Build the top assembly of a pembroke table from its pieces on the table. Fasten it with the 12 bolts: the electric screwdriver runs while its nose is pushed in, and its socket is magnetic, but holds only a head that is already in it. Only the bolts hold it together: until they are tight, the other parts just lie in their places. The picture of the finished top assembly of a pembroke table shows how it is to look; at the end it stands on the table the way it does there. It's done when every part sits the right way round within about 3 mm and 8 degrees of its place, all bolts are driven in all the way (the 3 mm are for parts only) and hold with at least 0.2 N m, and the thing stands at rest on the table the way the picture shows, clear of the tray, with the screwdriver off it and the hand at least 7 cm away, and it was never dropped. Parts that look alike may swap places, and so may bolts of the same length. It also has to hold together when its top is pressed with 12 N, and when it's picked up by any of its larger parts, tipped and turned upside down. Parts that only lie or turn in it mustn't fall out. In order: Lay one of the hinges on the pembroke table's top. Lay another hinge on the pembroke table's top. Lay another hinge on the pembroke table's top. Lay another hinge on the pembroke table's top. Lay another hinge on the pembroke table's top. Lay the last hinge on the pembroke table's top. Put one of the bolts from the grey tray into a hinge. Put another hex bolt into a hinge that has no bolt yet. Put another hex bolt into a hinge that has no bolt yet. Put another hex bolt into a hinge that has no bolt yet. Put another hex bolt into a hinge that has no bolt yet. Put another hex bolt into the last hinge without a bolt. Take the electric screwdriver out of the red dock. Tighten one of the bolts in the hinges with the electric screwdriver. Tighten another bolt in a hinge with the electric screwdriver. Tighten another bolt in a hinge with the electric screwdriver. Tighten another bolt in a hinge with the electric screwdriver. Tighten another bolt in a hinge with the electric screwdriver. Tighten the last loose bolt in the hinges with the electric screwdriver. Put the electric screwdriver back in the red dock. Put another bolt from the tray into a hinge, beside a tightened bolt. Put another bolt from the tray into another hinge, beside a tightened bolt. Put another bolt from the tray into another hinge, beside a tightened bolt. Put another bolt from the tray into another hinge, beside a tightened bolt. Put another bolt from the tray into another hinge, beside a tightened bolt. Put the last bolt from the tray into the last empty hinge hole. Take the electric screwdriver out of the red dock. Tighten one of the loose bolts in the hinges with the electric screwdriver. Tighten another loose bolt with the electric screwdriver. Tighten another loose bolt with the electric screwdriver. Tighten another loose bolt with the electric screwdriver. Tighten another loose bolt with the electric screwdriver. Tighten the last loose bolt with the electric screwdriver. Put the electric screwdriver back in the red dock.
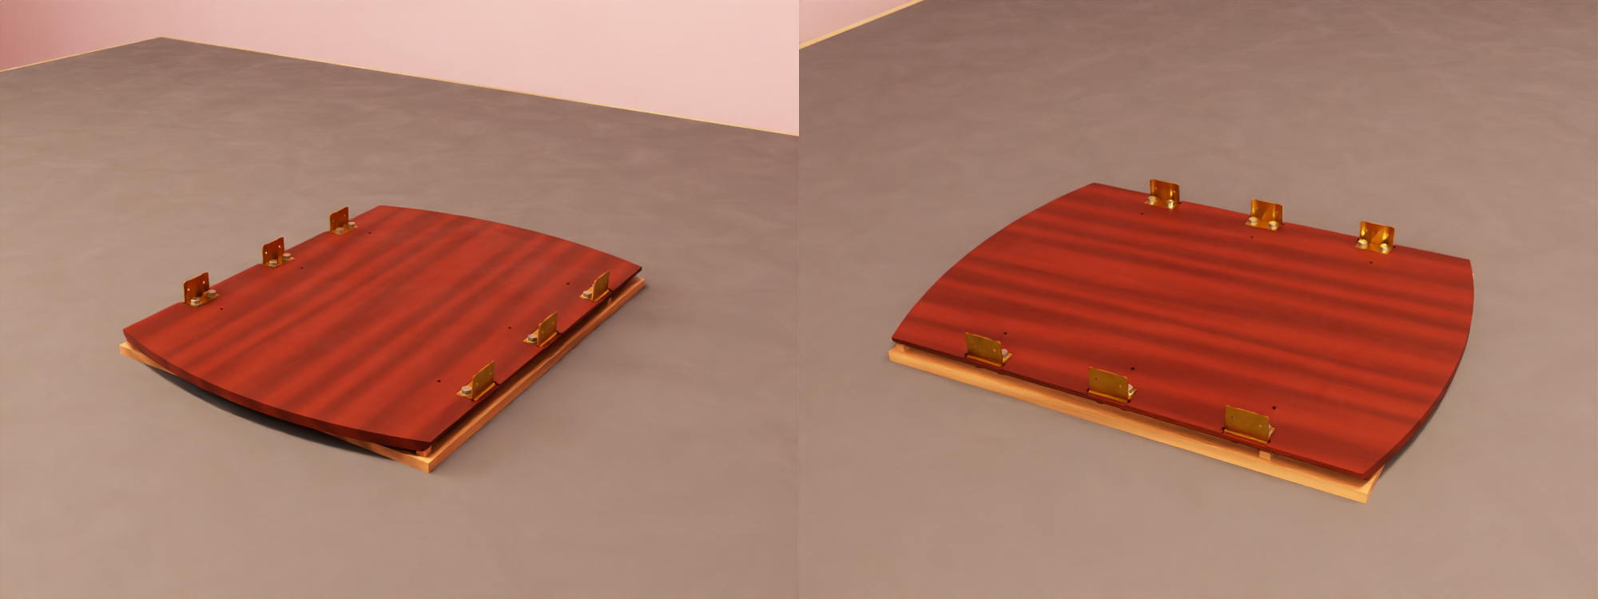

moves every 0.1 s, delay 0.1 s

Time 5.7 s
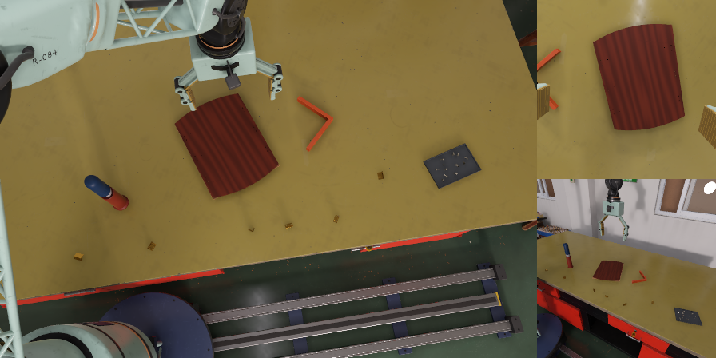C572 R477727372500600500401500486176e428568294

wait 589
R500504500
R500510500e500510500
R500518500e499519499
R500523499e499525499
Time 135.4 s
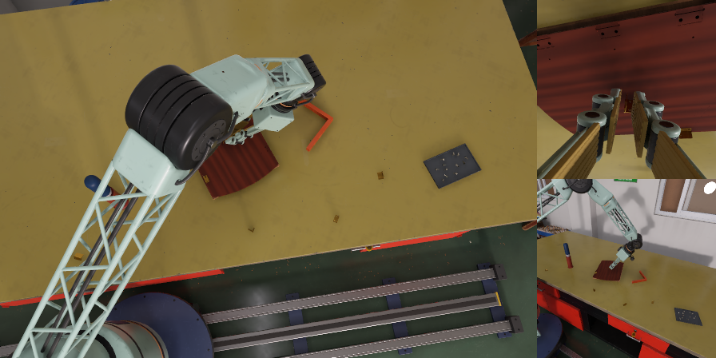C572 R471796378443582492514499401016e465644320

R500502500
hold
hold
hold
hold
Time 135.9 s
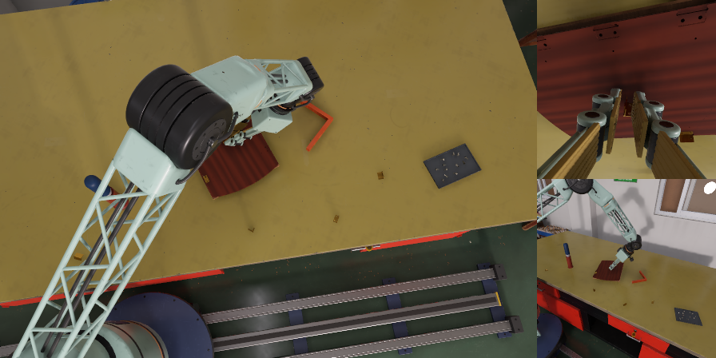C572 R470797378443582492514500401016e466644320

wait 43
R500500500500500500503
R499501500501500501500
R499502499501500501483
R499502499
R499501500500501500500
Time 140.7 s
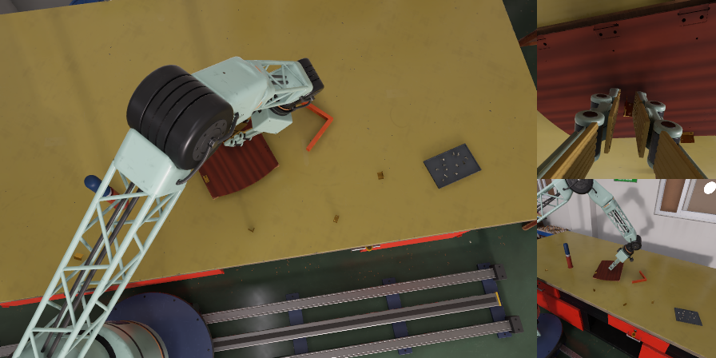C572 R470798378443582493514501401019e466644320

hold
hold
hold
hold
hold
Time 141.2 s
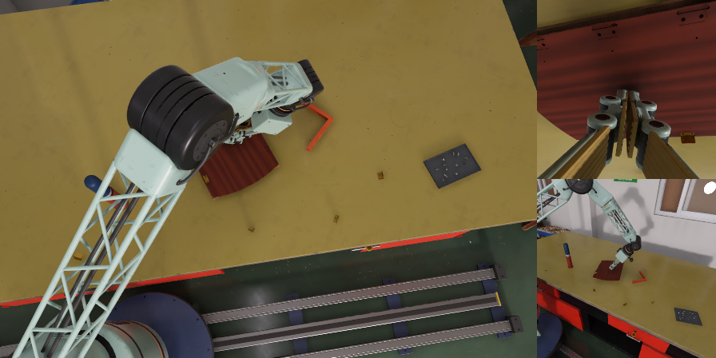C572 R470798378443582493513501401000e466644320

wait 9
R500499500
R500496500
R500492500
R500488500500500499500
R501488500499501498500
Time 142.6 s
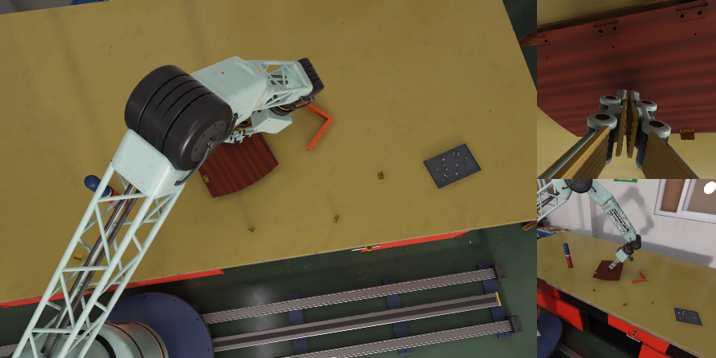C572 R470795378443582493513501401000e465643320

R502492502497503495500
R503496503495505491500
R504498503493507487500
R506498503492508485500
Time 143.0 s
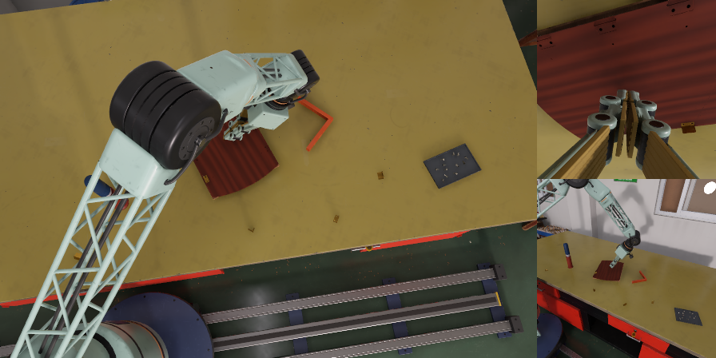C572 R471792378450586492507495400000e462638319

R507498503492508484500
R506498504492508483500
R506498504492508483500
R505498505492508483500
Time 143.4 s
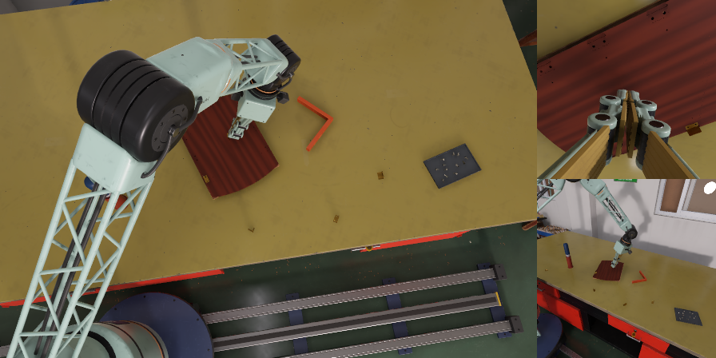C572 R473792380467594487492484402000e453633319

R505498505492509483500
R505499505492509483500
R505500505491508484500
R505500505491508484500
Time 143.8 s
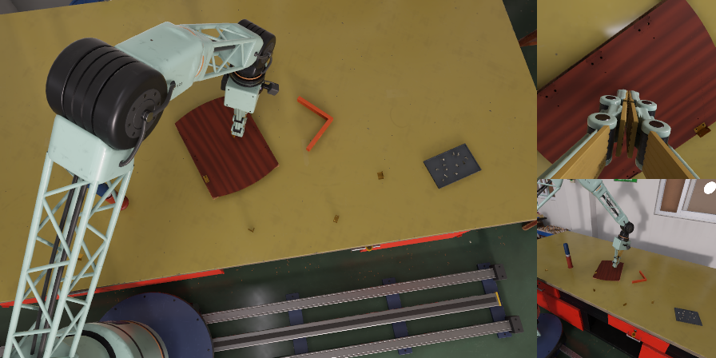C572 R476791382488597478473476407000e442630324

R505500506491508483500
R506500505492508483500
R506500505492508483500
R505500505492508483500
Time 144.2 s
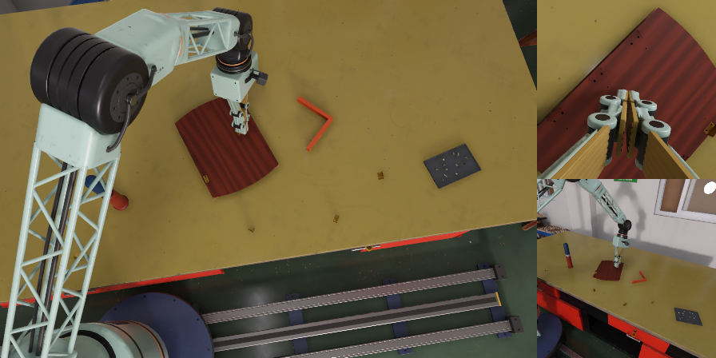C572 R478791384504595469458473413000e436632329

R505500506491508483500
R505500505491509483500
R505500506491509483500
R505501506491508483500
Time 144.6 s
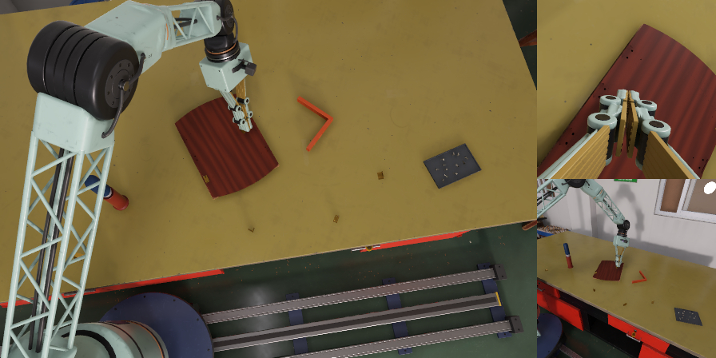C572 R480790386520588457441476423000e430639337

R506502506491508484500
R506502505491508484500
R506502505491508483500
R506502505491508483500
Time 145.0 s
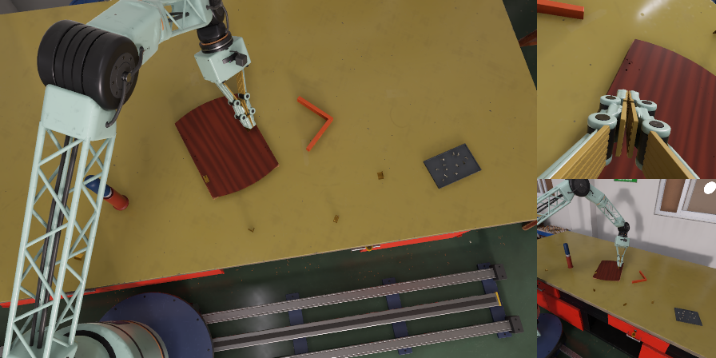C572 R483790389531577444427482434000e427650347

R506502505491508483500
R507502504491508484500
R506503504491508484500
R506504504491507486500
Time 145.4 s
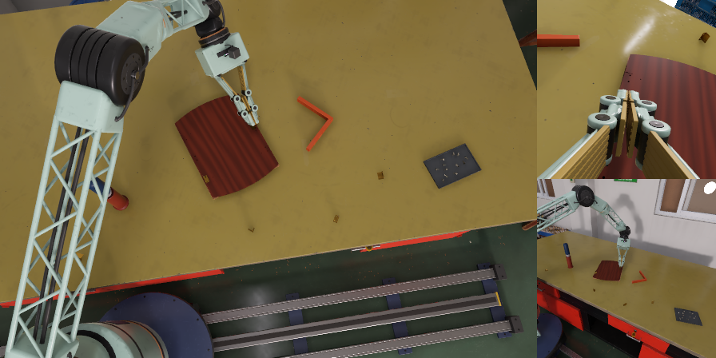C572 R485791391538563432417492445000e424665356

R504506503493505489500
R503508502495503493500
R501510500
R500512500
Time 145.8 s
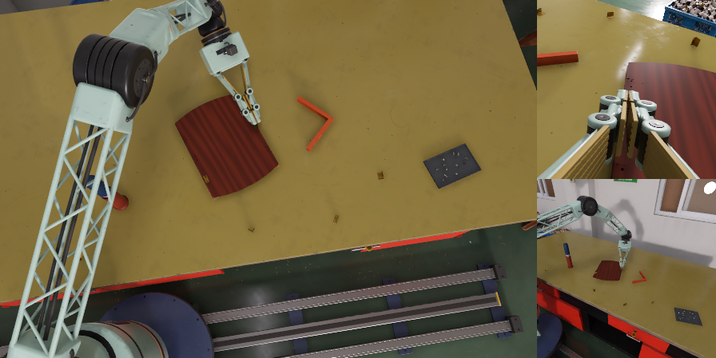C572 R487793392541552425412499452000e425680363

R500510500
R500506500
R500503500
R500501500501500500500
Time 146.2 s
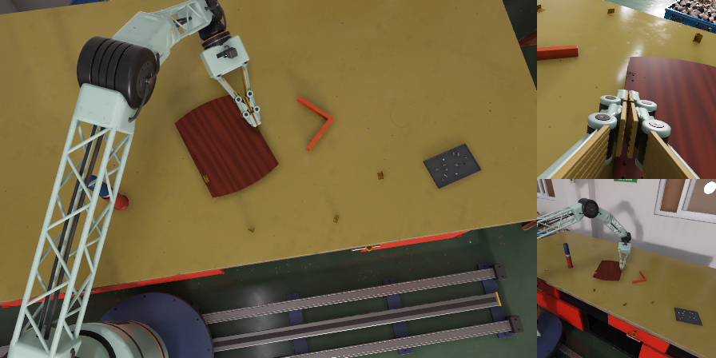C572 R487797392541551425412499452000e424684364

hold
hold
hold
hold
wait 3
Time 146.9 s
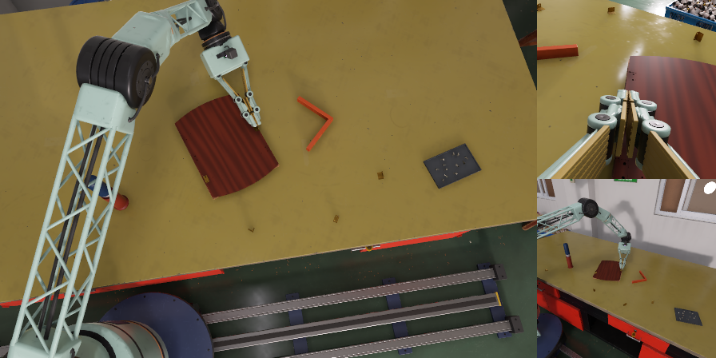C572 R487797392541552425412500452000e425683364

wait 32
R500502500499500500500
R501503500
R501503500
hold
R499501499
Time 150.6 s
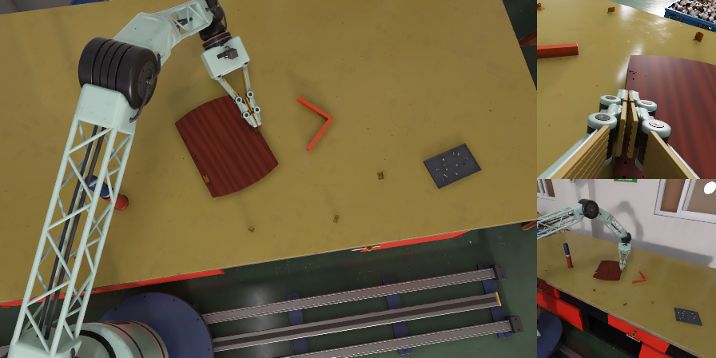C572 R487798392541551424412499452000e425685365

hold
R499501500
R499501501
R499501501501501500500
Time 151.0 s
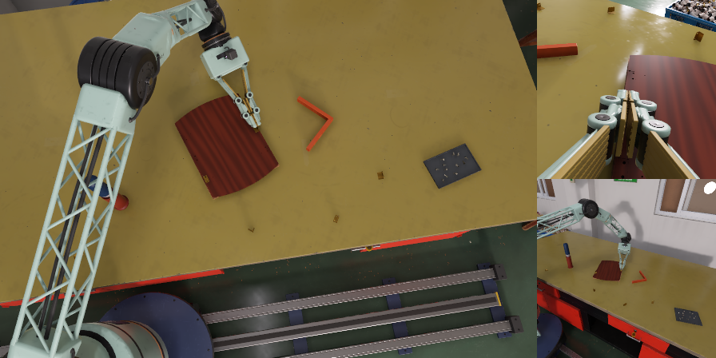C572 R487798392541551425412499452000e424684365

R499500500503500501500
R500500500504500502500
R500500499504500503500
R500501499504502503500
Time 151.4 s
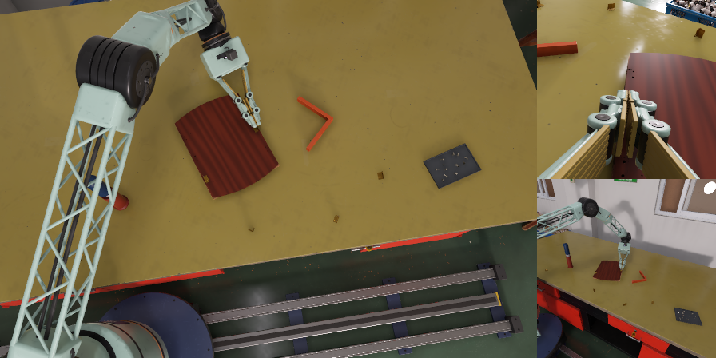C572 R486798392541554427412500452000e425681363

R500500499
R500501500501502501500
R500501500
R500501500500500500500
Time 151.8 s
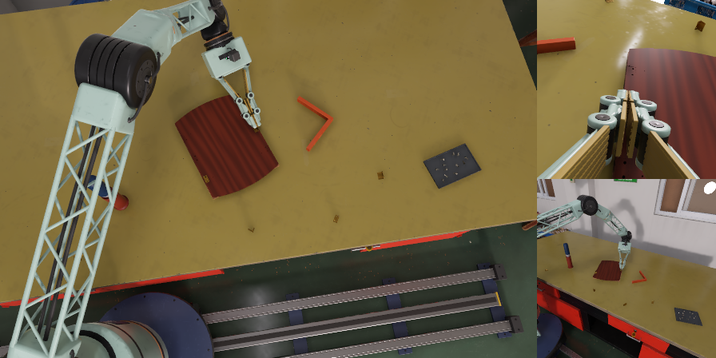C572 R487798392537558427411500454000e426680362

hold
hold
hold
hold
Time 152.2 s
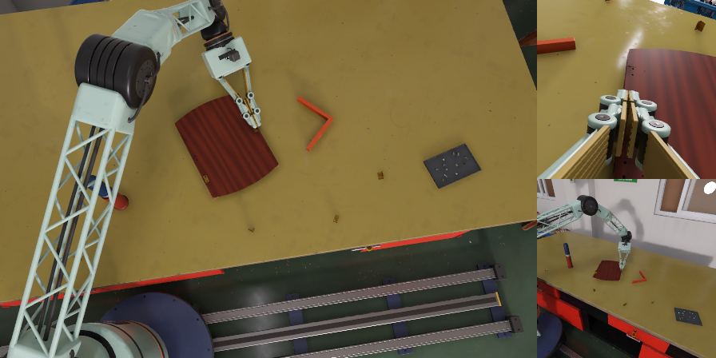C572 R487798392538558428411500454000e426679362

hold
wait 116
R500501500500500500514
R500501500500500500505
hold
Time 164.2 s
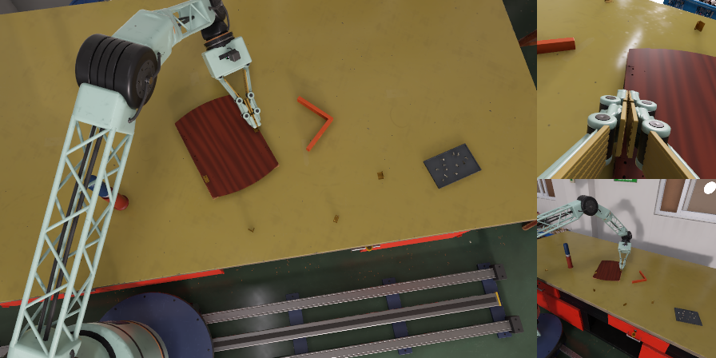C572 R487798392538558428411500454000e426679362

hold
R500499500
R499497501
R499493501
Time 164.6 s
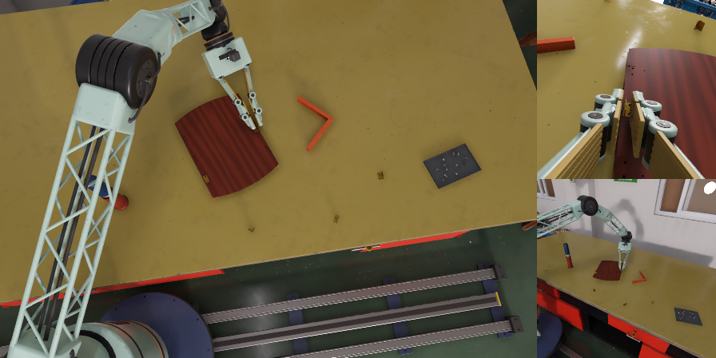C572 R487798392538558428411500454011e426679362

R499487502
R500483501500500501500
R504485497500499504500
R509491490501498507525
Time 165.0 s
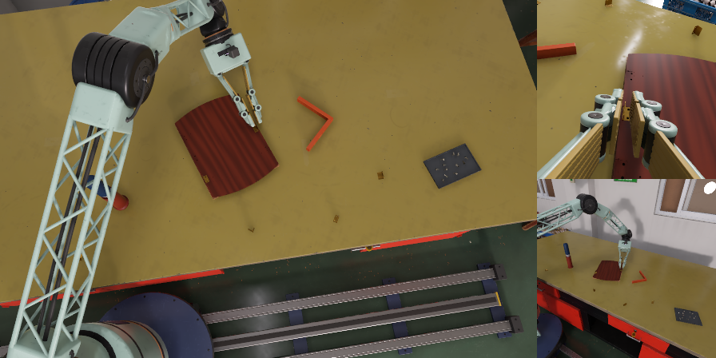C572 R486793392538558428411499454011e426676361

R516497481502496511500
R522500474504495514500
R526500469505495516500
R526499468506495517500
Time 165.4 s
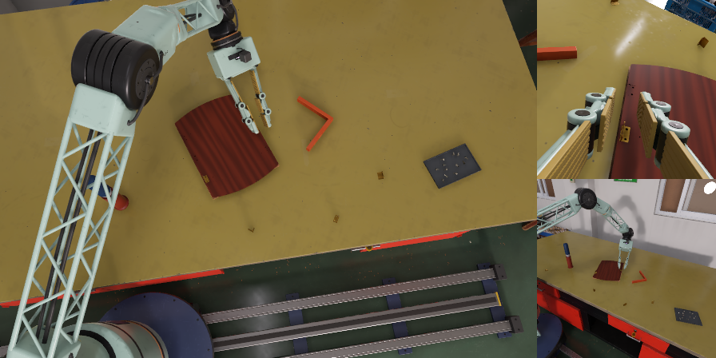C572 R492791385533565431415488448037e432666355

R526499469508494516500
R528499468509494515500
R529499467510494515500
R530500466510493514500
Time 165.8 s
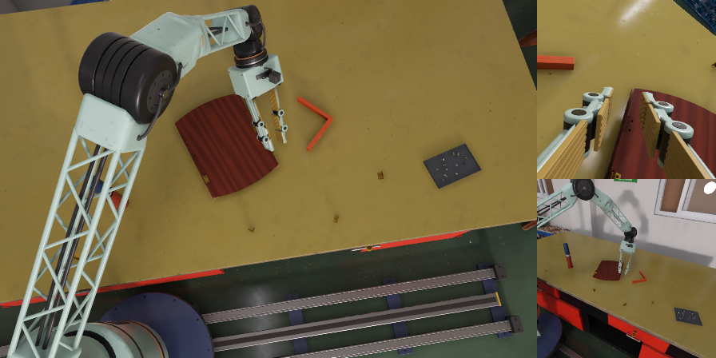C572 R505792370521578441426474438036e446648337

R530500464511493512500
R529501464512493511500
R530500463512493510500
R530499463512493509500
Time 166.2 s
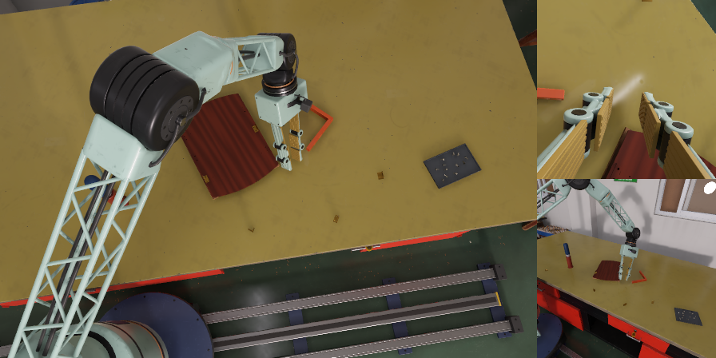C572 R517792355512589456438472427036e457636319

R530500462513493507500
R531500461513492505500
R532501461513492503500
R533502461513492501500
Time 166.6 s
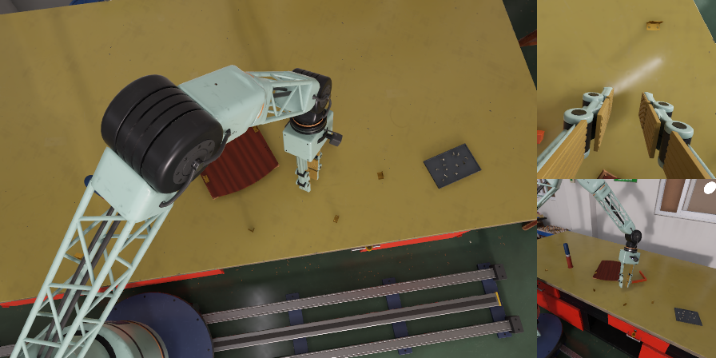C572 R530793339507596473449480416036e467626300

R532502459512492500500
R531502460511493498500
R526503466509494497500
R519503474506495497500
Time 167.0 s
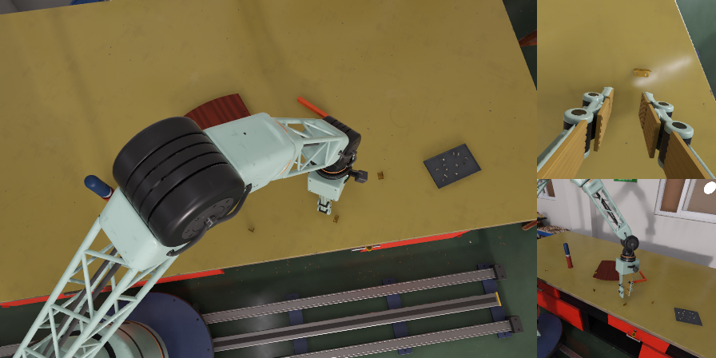C572 R543794322510599490459495409036e474620283

R511506485503497498500
R505512493
R501515499
R500514500
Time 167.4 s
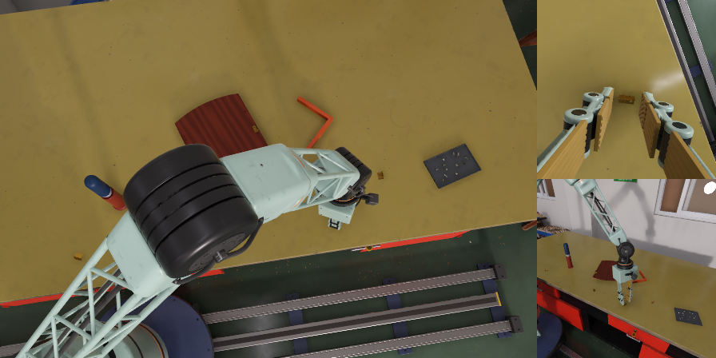C572 R547797316511599496462500407036e476620280

R500510500500500499500
R500507500
hold
hold
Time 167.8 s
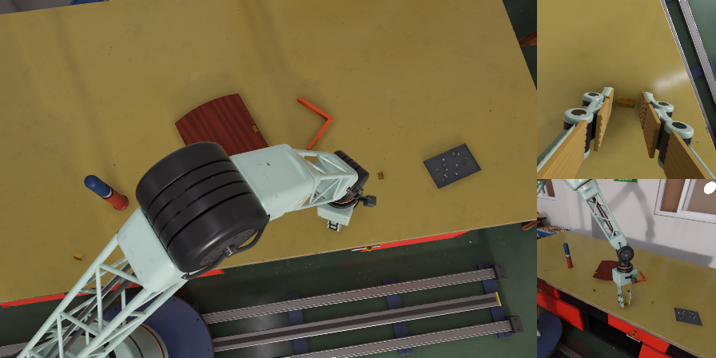C572 R547801316512599495462500407036e478623281

hold
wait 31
R500501499
R500501499500499501464
R500501499
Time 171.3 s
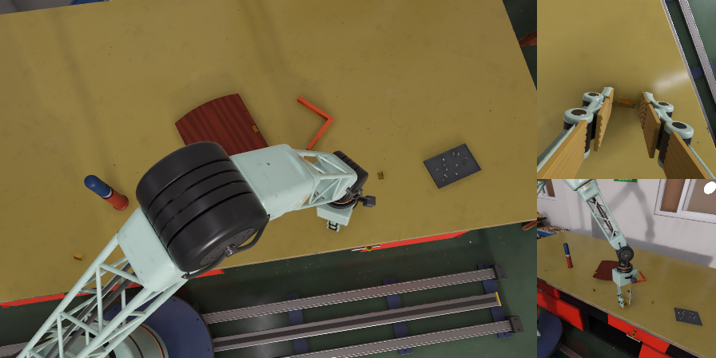C572 R547802316512599495462500407036e478623281

hold
hold
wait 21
R500499500
R500496500
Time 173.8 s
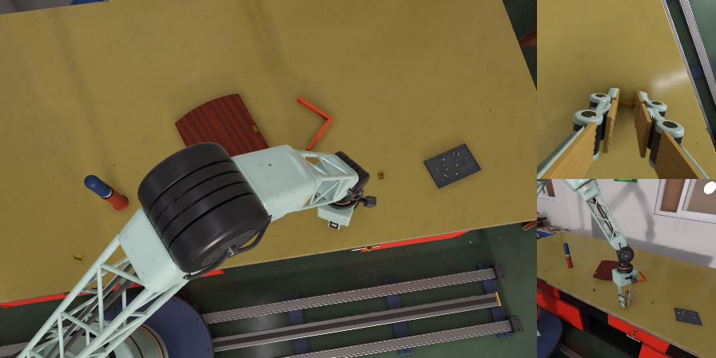C572 R547802316511599496463500407021e479623281

R499491501
R497487503500499500500
R492487508500497500500
R485491516500493501500
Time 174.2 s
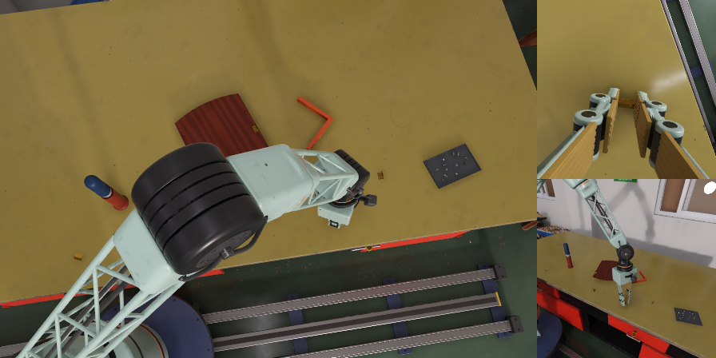C572 R547798316512599496464500407021e477621280

R477496524501489502500
R470499532501486503500
R467498536502484503500
R466497538502483503500
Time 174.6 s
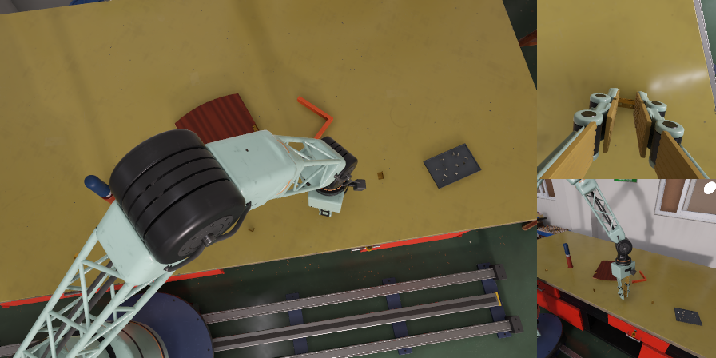C572 R538796326511599498477500403021e471619284

R467497537502484504500
R468497538502484504500
R468496538503483504500
R466496538503483504500
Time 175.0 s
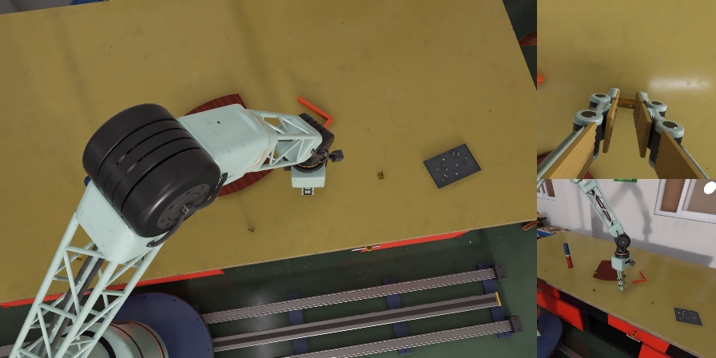C572 R524795341508600501501500400021e464618292

R465496537503484504500
R466496538503484504500
R468495537503484504500
R469496536503484504500
